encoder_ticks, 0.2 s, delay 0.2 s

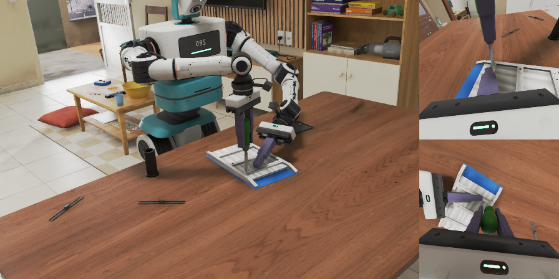R joints 93 28 -91 75 -87 91 -145, 552 -165 134, 0 0 -100, 21 -98 0, 35. L joints 57 18 -75 70 107 -34 123, 558 -119 39, 19 -86 -47, -98 -21 0, 0. Torso joints 305. Base. Camera 1553 -1097 722, -73 57 -39, 64 77 -7
3110,2368,1010,2900,1055,3084,394,35,2694,2249,1199,2840,3269,1660,3445,0,305,0,0,2048

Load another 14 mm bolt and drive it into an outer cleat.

3104,2365,1008,2893,1054,3080,389,0,2694,2248,1200,2838,3270,1659,3444,0,305,0,0,2048
